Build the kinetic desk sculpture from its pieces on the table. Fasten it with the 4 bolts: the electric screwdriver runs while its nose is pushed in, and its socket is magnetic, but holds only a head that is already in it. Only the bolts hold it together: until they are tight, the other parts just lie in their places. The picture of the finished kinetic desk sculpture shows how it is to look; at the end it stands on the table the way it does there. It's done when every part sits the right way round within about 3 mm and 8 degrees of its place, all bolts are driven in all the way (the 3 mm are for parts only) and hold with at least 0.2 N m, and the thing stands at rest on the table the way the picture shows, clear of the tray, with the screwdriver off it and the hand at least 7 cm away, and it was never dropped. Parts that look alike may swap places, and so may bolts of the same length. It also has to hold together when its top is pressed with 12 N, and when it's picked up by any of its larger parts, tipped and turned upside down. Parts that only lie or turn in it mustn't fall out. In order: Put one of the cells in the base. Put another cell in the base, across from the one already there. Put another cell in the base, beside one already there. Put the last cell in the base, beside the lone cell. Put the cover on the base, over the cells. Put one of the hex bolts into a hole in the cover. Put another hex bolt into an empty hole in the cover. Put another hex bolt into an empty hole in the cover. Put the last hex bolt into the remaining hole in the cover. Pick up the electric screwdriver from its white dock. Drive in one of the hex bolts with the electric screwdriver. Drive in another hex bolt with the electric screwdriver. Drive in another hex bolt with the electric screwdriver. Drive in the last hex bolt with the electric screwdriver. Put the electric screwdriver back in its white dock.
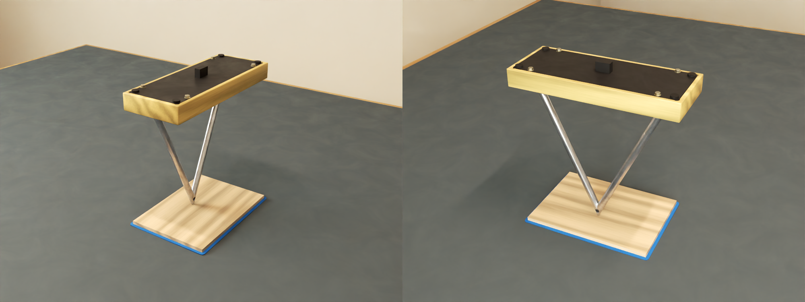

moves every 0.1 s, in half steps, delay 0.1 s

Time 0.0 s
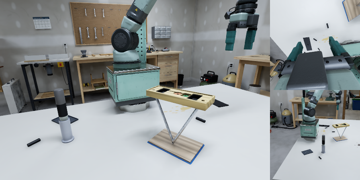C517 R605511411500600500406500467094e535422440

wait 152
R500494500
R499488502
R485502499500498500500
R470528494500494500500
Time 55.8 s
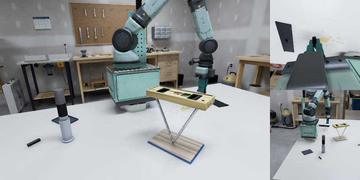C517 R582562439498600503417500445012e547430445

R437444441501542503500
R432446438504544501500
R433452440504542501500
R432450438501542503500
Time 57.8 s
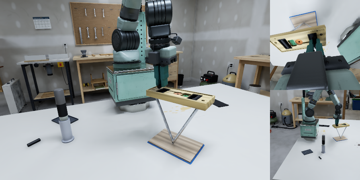C517 R522538382508599509426500567012e508415425

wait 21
R500502500
R500506500
R500510500
R500512500
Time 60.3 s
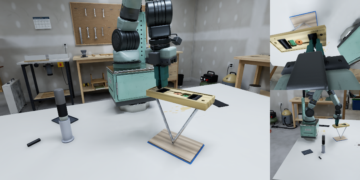C517 R522538382508599509426500567012e508415425

R499510497
R499508497
R499506497
R499504497
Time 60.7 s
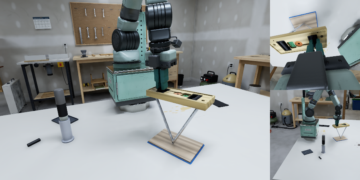C517 R522541381508599509426500567012e509416423

R497502497497500503500
R498504499494500506500
R498504499491500510500
R499504497488500511500
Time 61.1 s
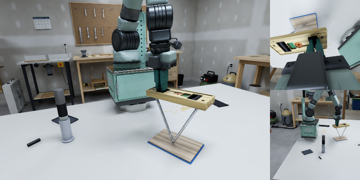C517 R522541381504600505426499567012e510416424

R499504497489500509500
hold
R499500497497500501514
R499500497500502500505
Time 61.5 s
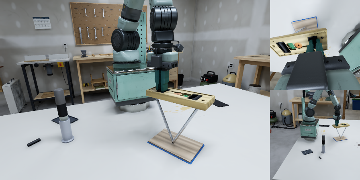C517 R522542381500600501426500567012e512416426

hold
R500502500500500500500
hold
hold
